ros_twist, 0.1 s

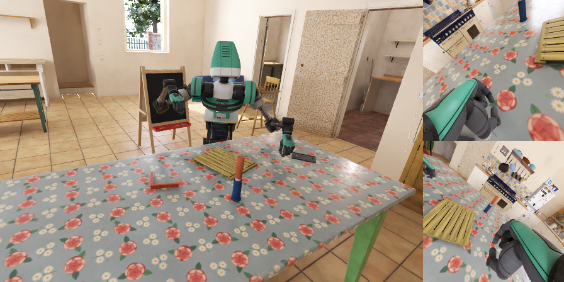R 552 -241 1009, 21 15 -97, 79 55 25, 1, tips 18 35 106, 18 59 108, 6 44 74, -10 40 66, -21 39 59. L 554 394 795, -4 -16 -99, -99 -15 6, 2, tips 18 -35 106, 18 -59 108, 7 -44 74, -10 -41 66, -21 -39 59. Base. Camera 1931 0 1424, -92 -3 -38, -6 100 6

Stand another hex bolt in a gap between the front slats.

right_twist: {linear: {x: 0.000, y: 0.000, z: 0.000}, angular: {x: 0.00, y: 0.00, z: 0.00}}
right_gripper: {position: 0.002}
right_thumb: {thumb_x: 0.000, thumb_y: 0.000, thumb_z: 0.000}
right_index: {index_x: 0.000, index_y: 0.000, index_z: 0.000}
right_middle: {middle_x: 0.000, middle_y: 0.000, middle_z: 0.000}
right_ring: {ring_x: 0.000, ring_y: 0.000, ring_z: 0.000}
right_little: {little_x: 0.000, little_y: 0.000, little_z: 0.000}
left_twist: {linear: {x: -0.081, y: 0.201, z: -0.001}, angular: {x: 0.22, y: -0.01, z: 0.73}}
left_gripper: {position: 0.002}
left_thumb: {thumb_x: 0.000, thumb_y: 0.000, thumb_z: 0.000}
left_index: {index_x: 0.000, index_y: 0.000, index_z: 0.000}
left_middle: {middle_x: 0.000, middle_y: 0.000, middle_z: 0.000}
left_ring: {ring_x: 0.000, ring_y: 0.000, ring_z: 0.000}
left_little: {little_x: 0.000, little_y: 0.000, little_z: 0.000}
cmd_vel: {linear: {x: 0.000, y: 0.000}, angular: {z: 0.00}}
